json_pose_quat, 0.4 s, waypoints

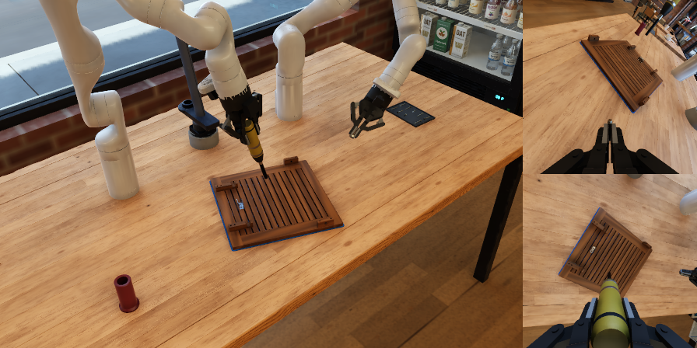R 423 -109 1052, -1 28 -96, -17 95 27, 33. L 395 313 861, 0 -76 -65, -80 -40 46, 2. Camera 1337 -752 1770, -64 47 -61, 62 79 -4
{"right": {"position": [0.423, -0.109, 1.052], "rotation": [0.010, -0.086, 0.986, 0.140], "gripper": 0.033}, "left": {"position": [0.395, 0.313, 0.861], "rotation": [0.373, 0.814, -0.404, 0.187], "gripper": 0.002}}

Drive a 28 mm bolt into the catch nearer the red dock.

{"right": {"position": [0.415, -0.015, 1.056], "rotation": [0.015, -0.087, 0.981, 0.175], "gripper": 0.023}, "left": {"position": [0.397, 0.276, 0.860], "rotation": [0.378, 0.728, -0.506, 0.266]}}
